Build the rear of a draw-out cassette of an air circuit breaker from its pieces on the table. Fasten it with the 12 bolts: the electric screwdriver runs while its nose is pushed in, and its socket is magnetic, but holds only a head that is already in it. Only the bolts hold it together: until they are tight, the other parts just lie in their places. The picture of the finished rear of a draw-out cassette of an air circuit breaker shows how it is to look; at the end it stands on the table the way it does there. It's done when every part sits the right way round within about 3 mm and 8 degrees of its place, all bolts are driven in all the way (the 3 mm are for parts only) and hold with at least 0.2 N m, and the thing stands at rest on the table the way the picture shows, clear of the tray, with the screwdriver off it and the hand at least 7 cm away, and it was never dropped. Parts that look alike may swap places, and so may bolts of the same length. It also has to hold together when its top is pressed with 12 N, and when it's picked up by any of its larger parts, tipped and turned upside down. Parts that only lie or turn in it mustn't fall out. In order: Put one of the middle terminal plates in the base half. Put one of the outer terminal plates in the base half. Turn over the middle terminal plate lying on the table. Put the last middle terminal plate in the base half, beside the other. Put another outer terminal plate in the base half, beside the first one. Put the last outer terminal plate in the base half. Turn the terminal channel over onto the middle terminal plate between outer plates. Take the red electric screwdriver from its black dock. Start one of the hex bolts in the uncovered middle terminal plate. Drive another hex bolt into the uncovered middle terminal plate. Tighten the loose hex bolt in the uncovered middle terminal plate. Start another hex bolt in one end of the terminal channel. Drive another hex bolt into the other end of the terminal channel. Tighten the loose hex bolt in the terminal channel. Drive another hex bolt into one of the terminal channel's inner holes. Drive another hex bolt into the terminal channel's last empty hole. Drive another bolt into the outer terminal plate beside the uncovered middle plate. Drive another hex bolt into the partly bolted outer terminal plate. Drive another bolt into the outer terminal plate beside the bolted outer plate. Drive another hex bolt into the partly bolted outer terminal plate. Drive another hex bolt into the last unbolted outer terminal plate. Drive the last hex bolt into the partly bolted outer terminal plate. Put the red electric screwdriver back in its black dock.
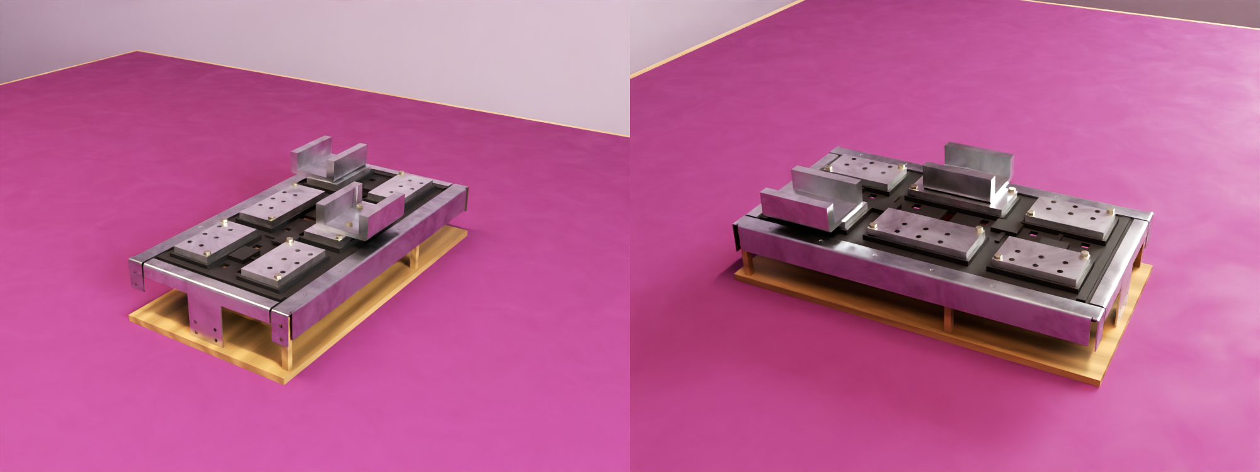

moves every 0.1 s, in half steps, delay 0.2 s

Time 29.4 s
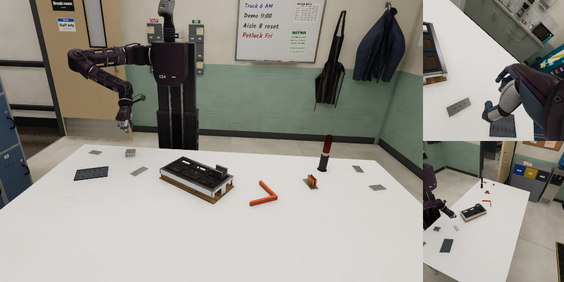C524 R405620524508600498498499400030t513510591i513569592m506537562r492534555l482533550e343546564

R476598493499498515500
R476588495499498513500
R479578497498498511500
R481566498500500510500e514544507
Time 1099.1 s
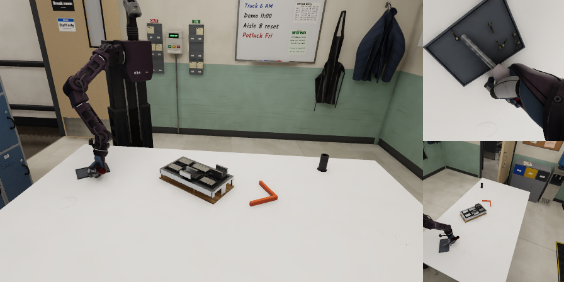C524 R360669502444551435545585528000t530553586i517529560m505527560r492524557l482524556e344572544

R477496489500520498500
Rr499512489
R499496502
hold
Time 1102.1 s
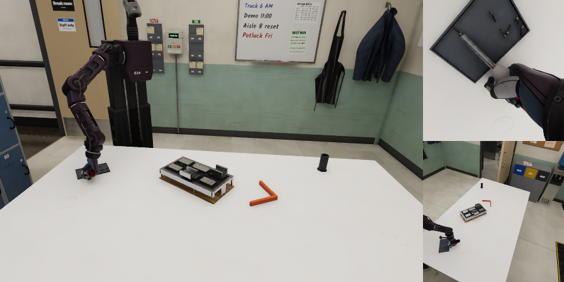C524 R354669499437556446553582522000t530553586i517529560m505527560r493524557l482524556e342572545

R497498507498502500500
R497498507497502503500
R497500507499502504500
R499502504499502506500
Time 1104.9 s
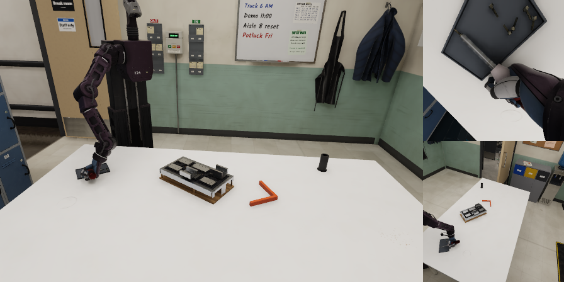C524 R351667500419525448526596505000t530553586i516529560m505527560r493524557l482524556e353579546

R499500502
R502498500494500501500
R502498500491502506500
R500496502488502511500
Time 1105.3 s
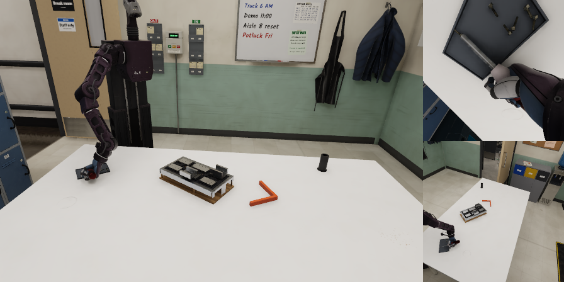C524 R351667500417522448524597503000t530553586i517529560m505527560r493524557l482524556e355580546

R499496502488502511500
R499498504489502507500
R499500504491502504500
R497500505493502504500
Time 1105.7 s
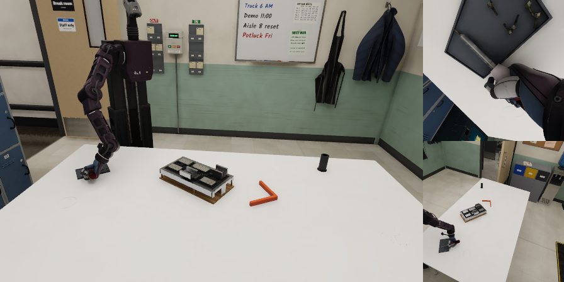C524 R351666500415514449517599499000t530553586i517529560m505527560r493524557l482524556e357582547

R497500505493502506500
R499498504491502504500
hold
hold
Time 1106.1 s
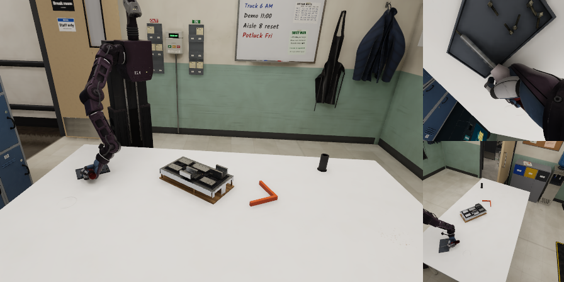C524 R350666501414509450513599496000t530553586i517529560m505527560r493524557l482524556e359583548

hold
Ri501510487
Re447570554
hold
hold
Rl498510481
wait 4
Rl500511481
hold
hold
R500500502
R502496500
R502490500
R503480497
R503474495m500511490
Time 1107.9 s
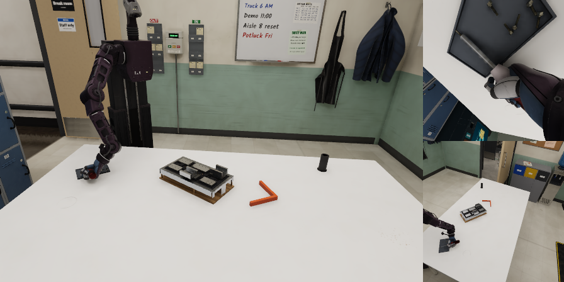C524 R350665501414508450512599495000t530553586i516529560m505527560r493524557l482524556e359583548

R503470497
R504470499
R504480499
hold
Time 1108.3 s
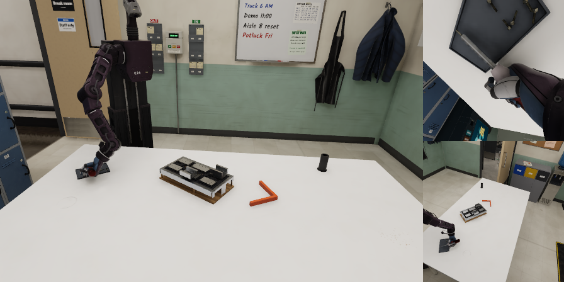C524 R351661500414507450512599493000t530553586i516529560m505528560r493524557l482524556e357580546

hold
R503498503500500500500
hold
hold
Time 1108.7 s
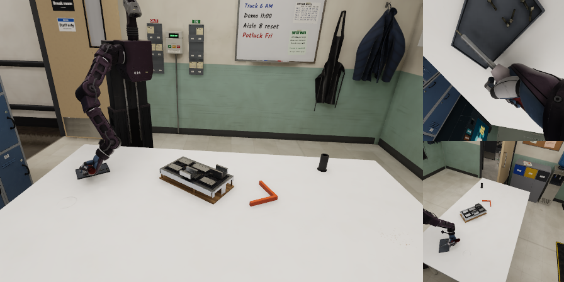C524 R351659499414507450512599493000t530553586i516529560m505528560r493524557l482524556e356578545

Rm499511490
hold
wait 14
Rm500510490
hold
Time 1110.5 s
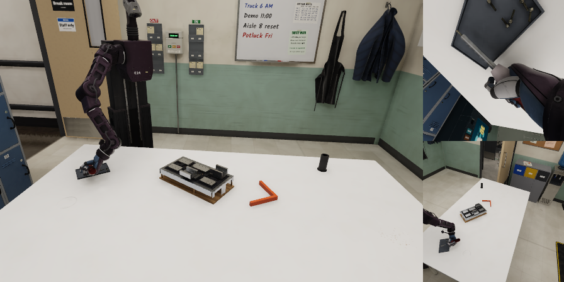C524 R351659499414507450512599493000t530553586i516529560m504528560r493524557l482524556e357579545

hold
Ri501509486
hold
hold
hold
Rr498511489
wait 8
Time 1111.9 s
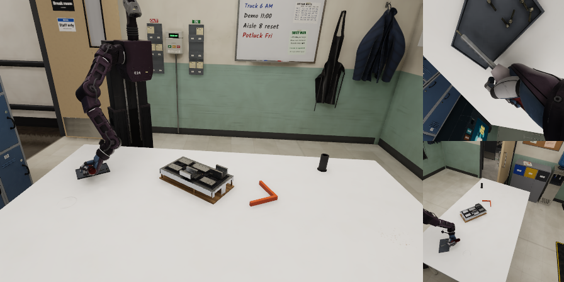C524 R351659499414507450512599493000t530553586i516529560m505528560r492524557l482524556e357579545

hold
Rm500510489
hold
hold
hold
Rr499511489
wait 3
R509496502499498496500
R519492504499494494500m499511490
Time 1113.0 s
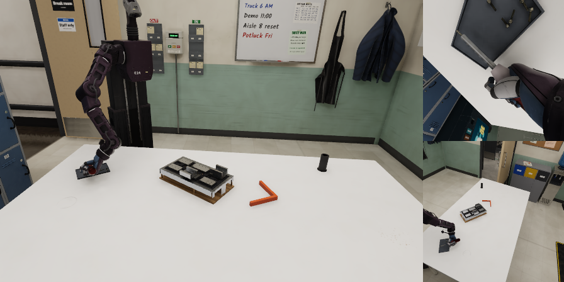C524 R351659499414507450512599493000t530553586i516529560m505527560r493524557l482524556e357579545

R534486506500490490500
R548482511499488488500
R566478511498484484500
R579476512497478480500
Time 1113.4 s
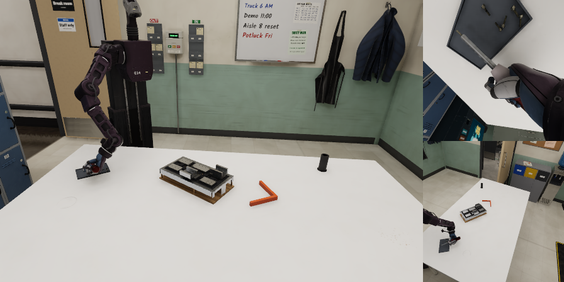C524 R356658500417511446517598493000t530553586i516529560m504527560r493524557l482524556e356577544

R589474512499476478500
R595470510499476478500e512476489
R599466511496474476500
R595468512496474476500
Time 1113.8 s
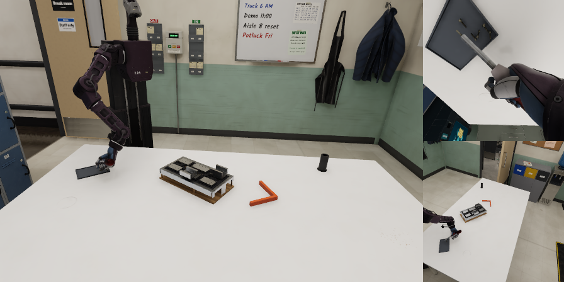C524 R373653502428520434531595496000t530553586i516529560m504527560r493524557l482524556e356573543

R594470515498474476500
R594472515498474476500
R594472515498474476500
R595470512498474476500e523486494
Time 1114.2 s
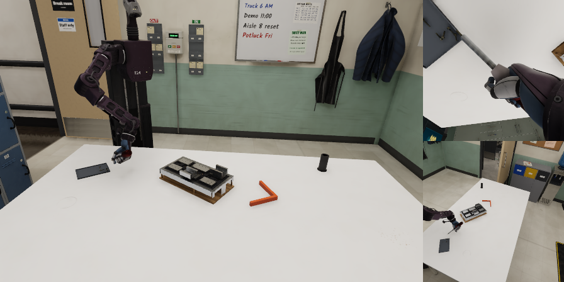C524 R393648503445529422546589501000t530553586i516529560m504527560r493524557l482524556e358569541

R597470510497474478500
R599474509497474478500m500510490
R597472510498474476500
R593470511498474476500
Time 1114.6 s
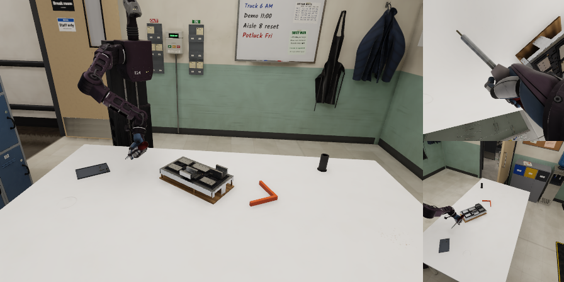C524 R414642505465535413559581509000t530553586i516529560m504527560r493524557l482524556e363566540

R593468513498472476500
R592470513498474476500
R596472514498474476500i501509485
R598474514498474476500
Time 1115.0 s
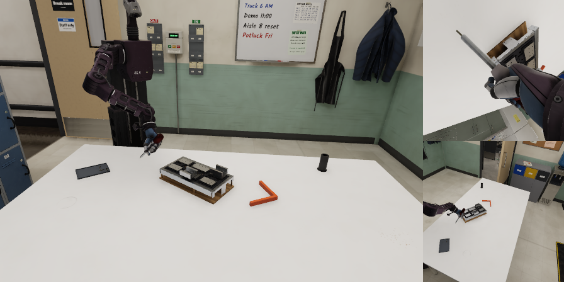C524 R433637507488537408568570519000t530553586i516529560m505527560r493524557l482524556e368566540

R597474512498472476500e538500505
R593474511496474476500
R591474511496474476500
R591474511499472478500
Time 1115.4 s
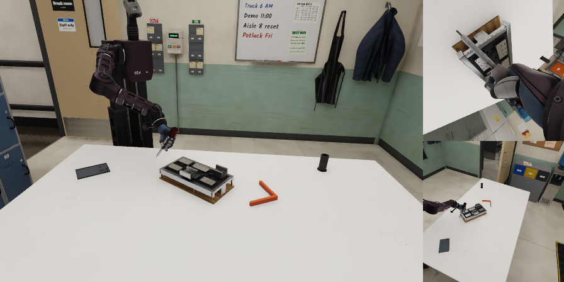C524 R454632509511536407575559531000t530553586i516529560m505527560r493524557l482524556e375567542

R591474511499472478500
R591474511498474476500
R587474512499476478500
R583474511499478480500
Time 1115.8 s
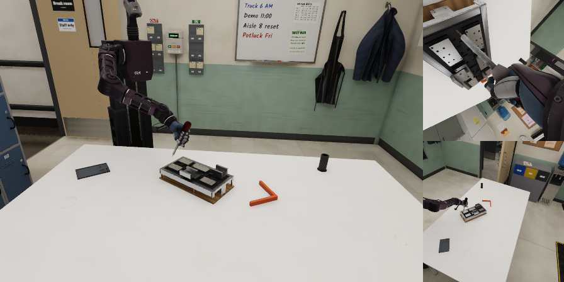C524 R473626512533531411576547544000t530553586i516529560m505527560r493524557l482524556e383568544

R570478508498480484500
R555488507499484486500
R534498504500490490500
R517508504501494494500
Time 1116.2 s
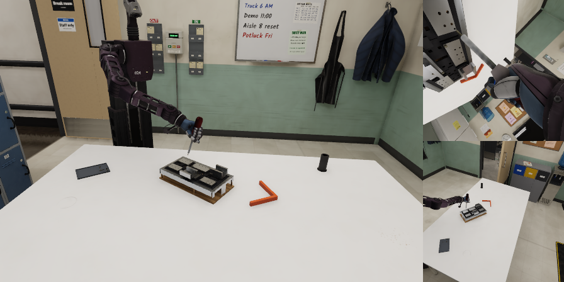C524 R490622513549524416574538555000t530553586i516529560m505527560r493524557l482524556e392571549

R503514503500496498500i501509486
R499518504
R495522503
R495522503
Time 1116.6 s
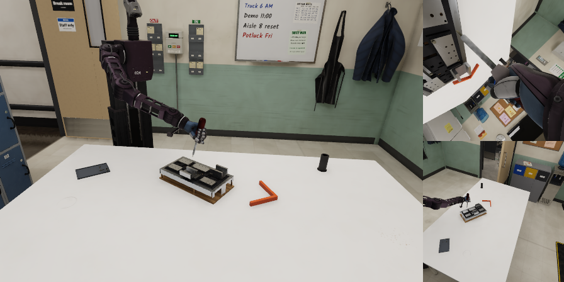C524 R493624514553522418574535558000t530553586i516529560m505527560r493524557l482524556e395575553

R497514503
hold
hold
hold
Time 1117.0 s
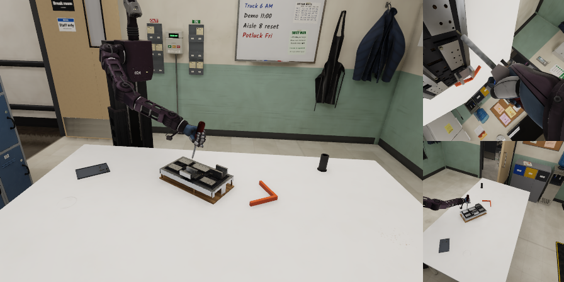C524 R493628514554522418573535558000t530553586i516529560m505527560r493524557l482524556e396579555

hold
hold
hold
hold
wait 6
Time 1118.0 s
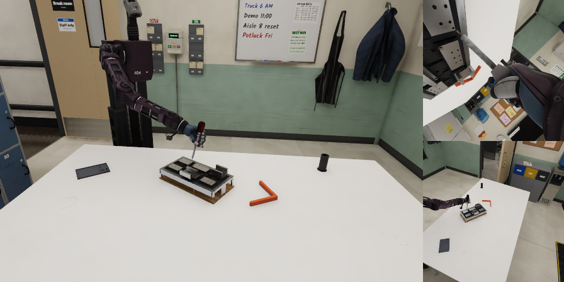C524 R492628514553522418574535558000t530553586i516529560m505527560r493524557l482524556e396579555

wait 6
R500500502
R500506502502498501500
R500508502
R500504502
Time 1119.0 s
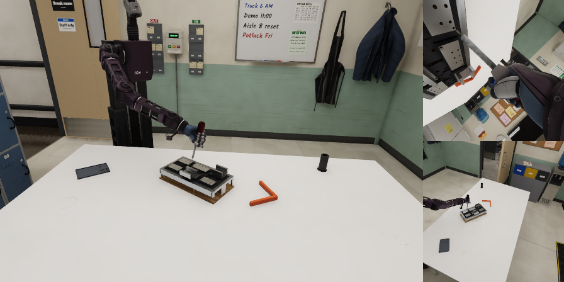C524 R493628514554522419573535558000t530553586i516529560m505527560r493524557l482524556e396579555

R501502504
R499502504500500500500
R499502504
R499502502
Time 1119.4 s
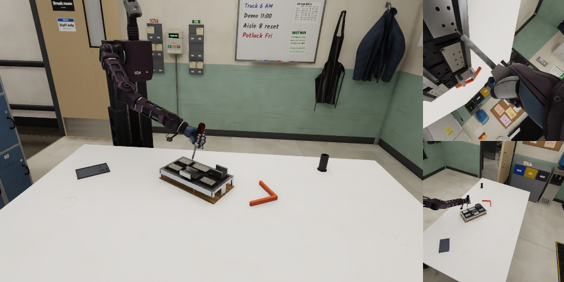C524 R493629513554523419573535559000t530553586i516529560m505527560r493524557l482524556e397580556

R499500502
R499500502
R499502502
R500498502
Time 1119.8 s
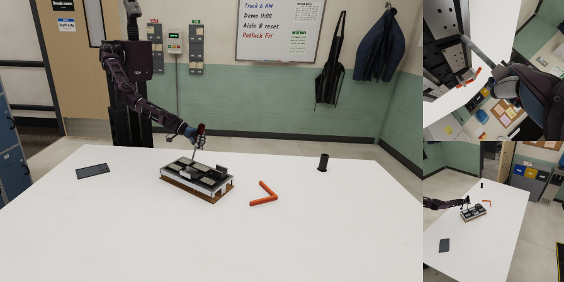C524 R492630513554523419573535559000t530553586i516529560m505527560r493524557l482524556e397580557

hold
hold
Rm499511490
hold
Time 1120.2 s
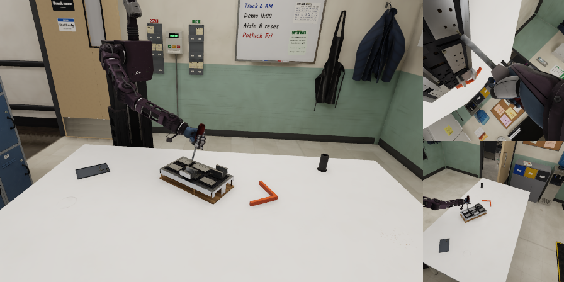C524 R493630513554523419573535559000t530553586i516529560m505527560r493524557l482524556e397580557

hold
hold
hold
hold
hold
Rm500511490
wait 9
R501500504
R501500504498500499500
R503500503
hold
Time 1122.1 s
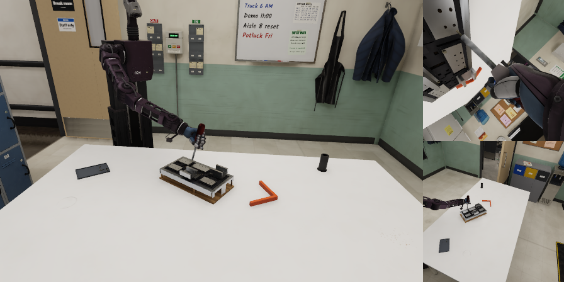C524 R493630513554523419573535559000t530553586i516529560m505527560r493524557l482524556e397580557

R503496503
R503496503i502510487
hold
R497496503501500494500
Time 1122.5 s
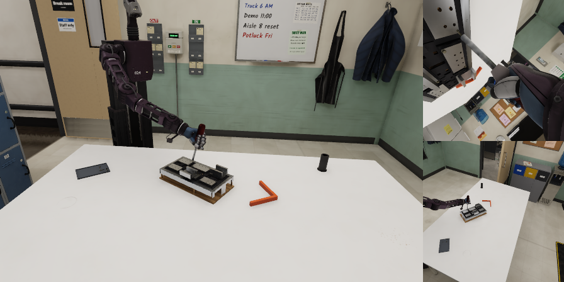C524 R493630513554522419573535558000t530553586i516529560m505527560r493524557l482524556e398581558

R488492503501500485500
R480490503501500477500
R476490502500500473500
R474490502500500473500
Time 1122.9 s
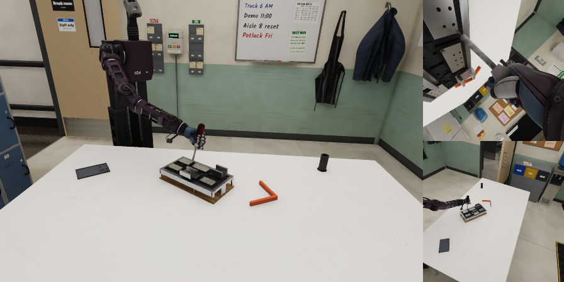C524 R492630513555520419574532559000t530553586i517529560m505528560r493524557l482524556e395584558

R474492502498500476500i501510486
R480494501498502482500
R486498501499502488500
hold
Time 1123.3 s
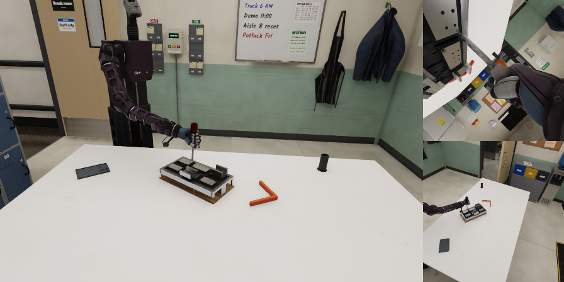C524 R487628513558510419578519559000t530553586i517529560m505528560r493524557l482524556e388594562

R499500502
hold
hold
hold
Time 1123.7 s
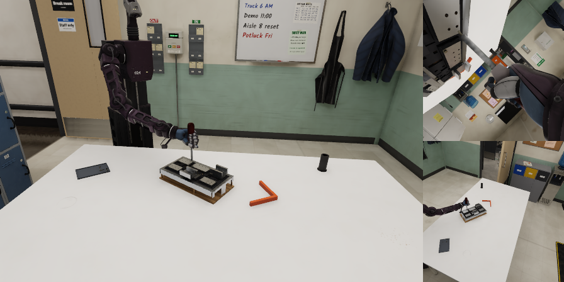C524 R485628513558507419580515558000t530553586i517529560m505528560r493524557l482524556e386597565

Rm500510490
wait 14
Rm499510490r498511488
R499498502
R499500502
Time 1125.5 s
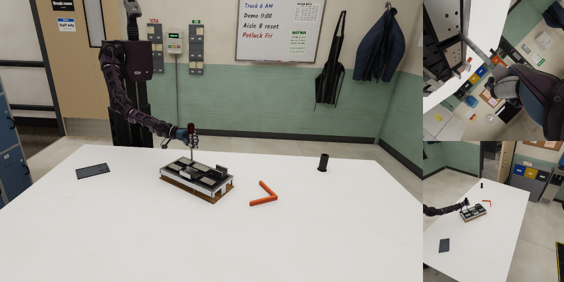C524 R485628513558507419580515558000t530553586i517529560m505527560r493524557l482524556e386597565

R499502502
R503502503i501509486
hold
R503498503
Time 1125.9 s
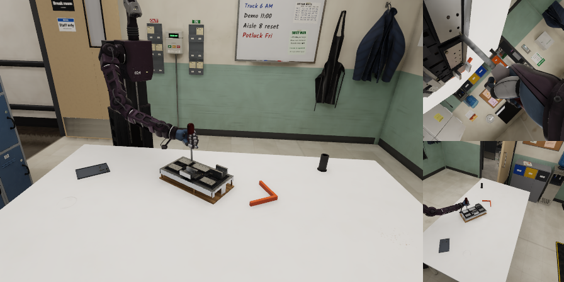C524 R485629513558507419580515558000t530553586i517529560m504527560r492524556l482524556e386597565

R499498506
R499500506r499512489
R497500505
hold
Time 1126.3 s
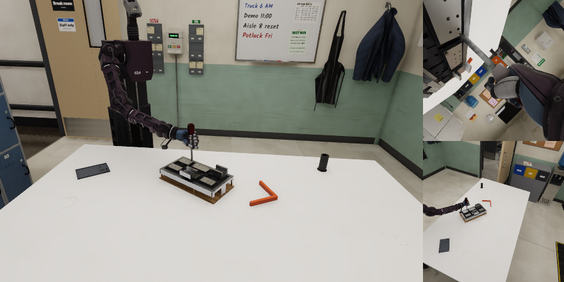C524 R485629513558507419580515558000t530553586i516529560m504527560r492524556l482524556e387598566

R499498502
R498498500
hold
R500500502
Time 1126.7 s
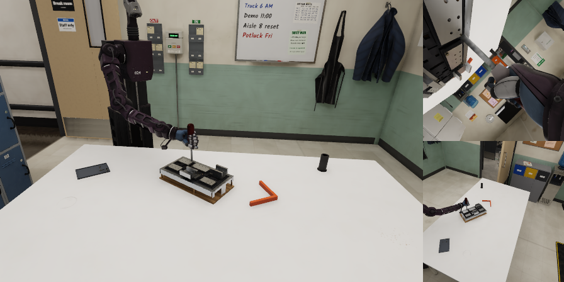C524 R485629513558507419580515558000t530553586i516529560m504527560r493524557l482524556e386598566

hold
hold
hold
Rm500510490
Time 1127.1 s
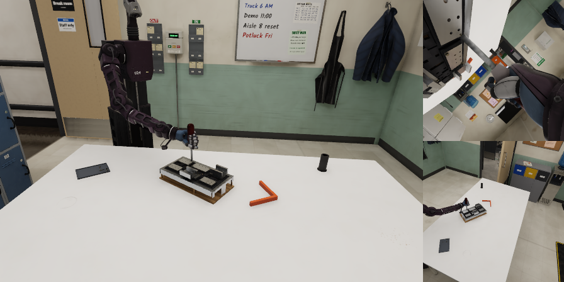C524 R485629513558507419580515558000t530553586i516529560m504527560r493524557l482524556e387598566

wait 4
R499500502
R499502502i500509486
R500504502
hold
R502504501
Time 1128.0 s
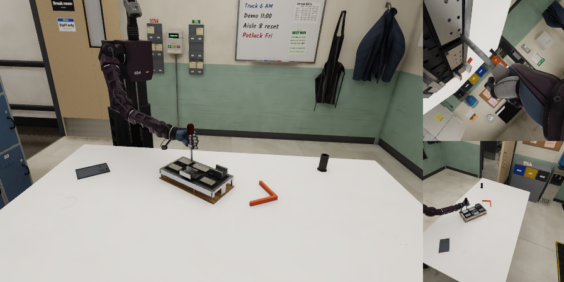C524 R485629513558507419580514558000t530553586i516529560m505527560r493524557l482524556e387598566

R500504502
R501504504
R499504504i501509486
hold
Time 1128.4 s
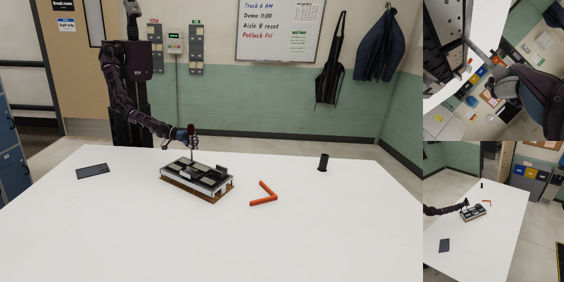C524 R485629513558507419580515558000t530553586i516529560m505527560r493524557l482524556e387598566

R497504503
hold
R499506502
R500506502
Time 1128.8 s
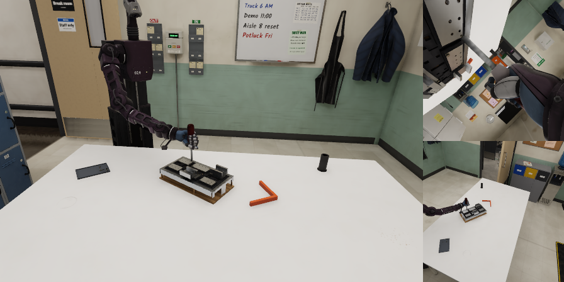C524 R485630514558507419580515558000t530553586i516529560m505527560r493524557l482524556e387598566

hold
hold
hold
hold
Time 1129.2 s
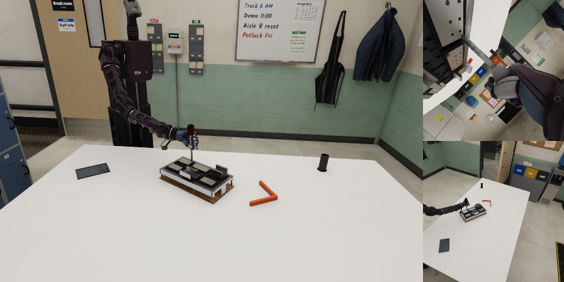C524 R485630513558507419580515558000t530553586i516529560m505527560r493524557l482524556e388598566

hold
hold
hold
hold
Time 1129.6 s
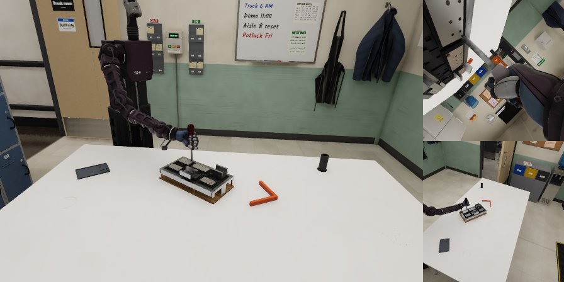C524 R485630513558507419580515558000t530553586i516529560m505527560r493524557l482524556e388598566

hold
R500506502i502509486
hold
R499504502
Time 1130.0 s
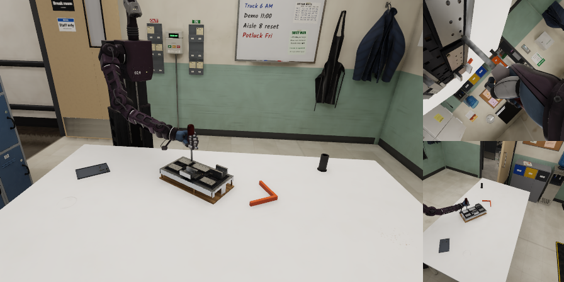C524 R485630513558507419580515558000t530553586i516529560m505527560r493524557l482524556e387598566

hold
hold
hold
hold
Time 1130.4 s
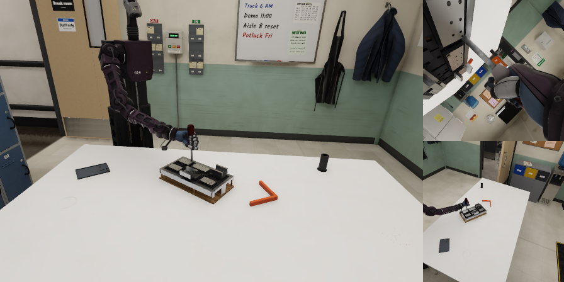C524 R485630513558507419580515558000t530553586i517529560m505527560r493524557l482524556e388598566

Ri501509486
hold
hold
hold
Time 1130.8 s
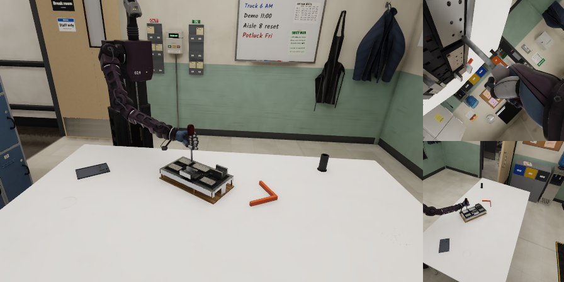C524 R485630513558507419580515558000t530553586i517529560m505527560r493524557l482524556e388598566

hold
R500504502
R500506502
hold
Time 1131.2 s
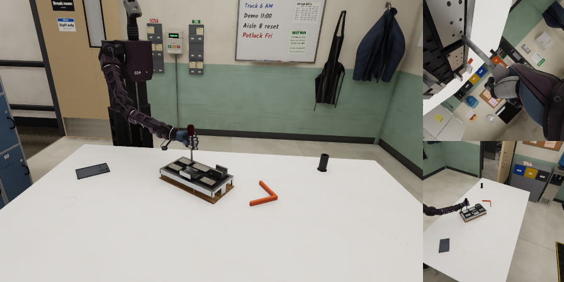C524 R485630513558507419580515558000t530553586i517529560m505527560r493524557l482524556e388598567

hold
hold
hold
hold
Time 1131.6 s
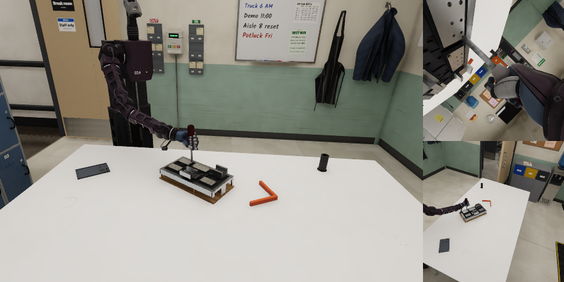C524 R485630513558508419580515558000t530553586i517529560m505527560r493524557l482524556e388598567

hold
hold
R500506502
hold
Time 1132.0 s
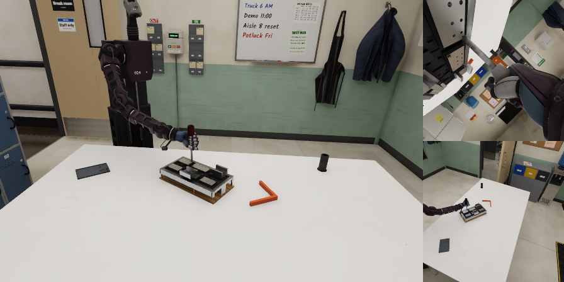C524 R485630513558508419580515558000t530553586i517529560m505527560r493524557l482524556e388598567

hold
hold
Rr498511489
hold
